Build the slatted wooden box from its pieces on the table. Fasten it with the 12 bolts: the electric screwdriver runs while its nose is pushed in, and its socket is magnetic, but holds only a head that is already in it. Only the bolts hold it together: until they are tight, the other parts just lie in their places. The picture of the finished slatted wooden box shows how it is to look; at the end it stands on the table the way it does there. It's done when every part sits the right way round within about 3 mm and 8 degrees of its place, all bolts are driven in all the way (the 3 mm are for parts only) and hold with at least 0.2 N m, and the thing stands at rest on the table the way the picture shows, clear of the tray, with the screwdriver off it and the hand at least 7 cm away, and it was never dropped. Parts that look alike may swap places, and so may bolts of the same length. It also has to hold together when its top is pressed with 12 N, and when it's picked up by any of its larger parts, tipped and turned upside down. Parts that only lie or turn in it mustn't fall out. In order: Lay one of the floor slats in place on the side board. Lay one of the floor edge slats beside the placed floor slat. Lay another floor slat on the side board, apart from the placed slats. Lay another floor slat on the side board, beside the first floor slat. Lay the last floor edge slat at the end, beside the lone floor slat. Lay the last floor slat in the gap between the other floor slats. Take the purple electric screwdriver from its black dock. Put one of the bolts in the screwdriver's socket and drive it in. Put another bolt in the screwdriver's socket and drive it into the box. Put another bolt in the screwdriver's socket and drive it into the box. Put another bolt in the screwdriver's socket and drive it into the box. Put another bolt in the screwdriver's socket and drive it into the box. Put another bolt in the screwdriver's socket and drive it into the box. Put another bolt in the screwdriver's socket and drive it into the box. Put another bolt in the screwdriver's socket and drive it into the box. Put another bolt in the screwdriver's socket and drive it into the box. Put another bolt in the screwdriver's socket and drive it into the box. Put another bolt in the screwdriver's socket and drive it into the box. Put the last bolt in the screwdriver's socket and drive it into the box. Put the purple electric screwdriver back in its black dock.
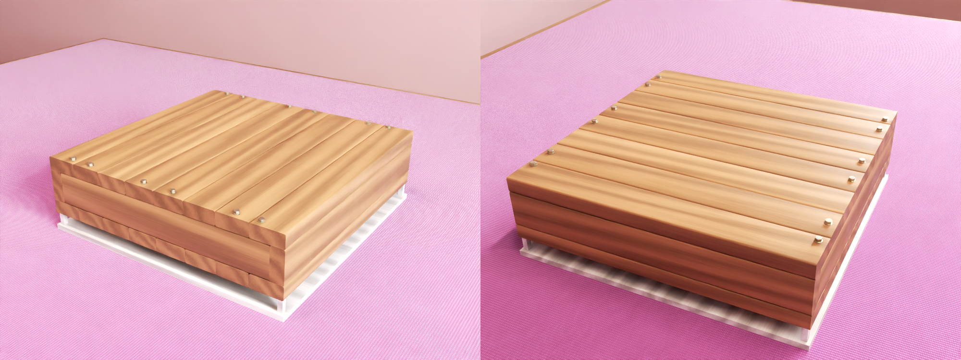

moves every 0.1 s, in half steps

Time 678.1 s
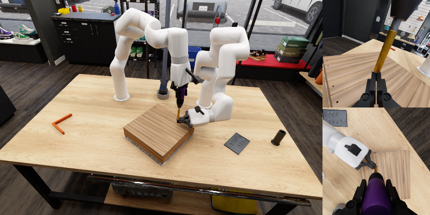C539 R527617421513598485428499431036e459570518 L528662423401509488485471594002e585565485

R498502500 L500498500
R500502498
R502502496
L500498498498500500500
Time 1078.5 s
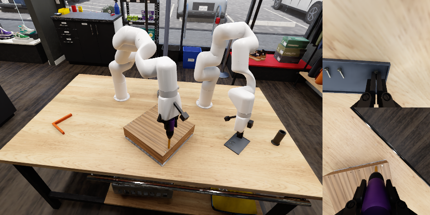C539 R514637386511598484420499440036e460581492 L627697428513598488568500573002e595562497

hold
hold
hold
hold
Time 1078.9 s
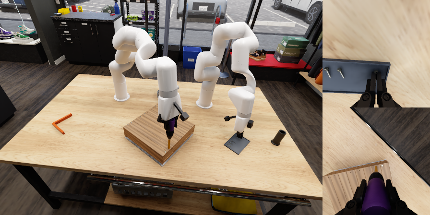C539 R514637386511598484420499440036e460581492 L627697428513598488568500573002e595562497

L498500502502500502500
L496498504502500504500
R500514504 L498498504507500507500
L500500502511500511500
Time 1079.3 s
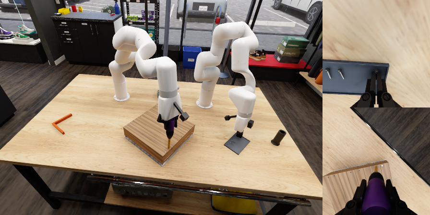C539 R514638386511598484420499440036e460581492 L627697428509599492568500573002e595562497

R500514502 L500504498516500514500
R500514502 L500508500516500516500
L500510500511500513500
L498514502
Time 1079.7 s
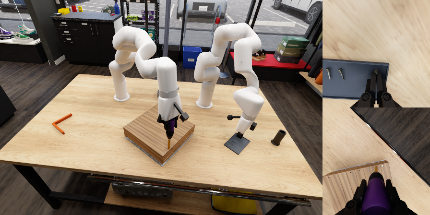C539 R514638386511598484420500439036e460581492 L627697428500600500568500573002e596563494

R500514504
hold
L498502502
R500514502 L494494503
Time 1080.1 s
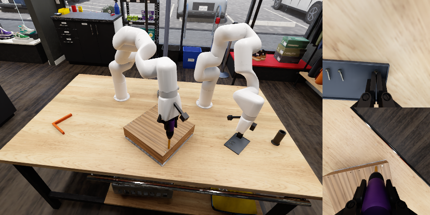C539 R514638386511598484420499440036e460581492 L627697428500600501568500573002e596563493

L482480500506494503500
R500516502 L465464496513486509500
L443458494524478516500
L419456498531470523500
